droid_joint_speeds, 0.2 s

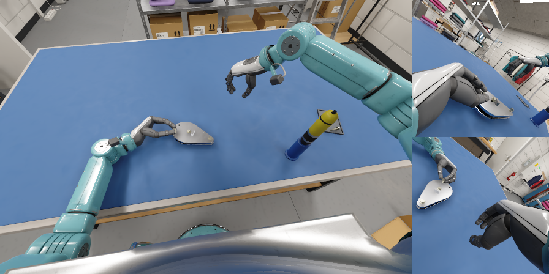R joints 71 45 -61 92 77 -61 -11, 572 -182 892, 0 0 -100, 63 77 0, 30, tips 15 24 124, 21 69 126, 4 69 126. L joints 21 12 -10 75 101 -56 -9, 507 63 810, -18 -97 -13, -98 19 -4, 5, tips 16 -36 124, 21 -55 126, 4 -56 126. Torso joints 257. Base. Head -8 58. Camera 157 -10 1296, 52 -7 -85, -14 -99 0

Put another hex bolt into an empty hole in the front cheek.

[0.00, 0.00, 0.00, 0.00, 0.00, 0.00, 0.00, 0.69, 0.000, 0.000, 0.000, 0.000, 0.000, 0.000, 0.000, 0.000, 0.000, 0.00, 0.00, 0.00, 0.00, 0.00, 0.00, 0.00, 0.93, 0.000, 0.015, 0.000, 0.000, -0.010, 0.000, 0.000, -0.010, 0.000, 0.000, 0.000, 0.000, 0.00, 0.00, 0.00]
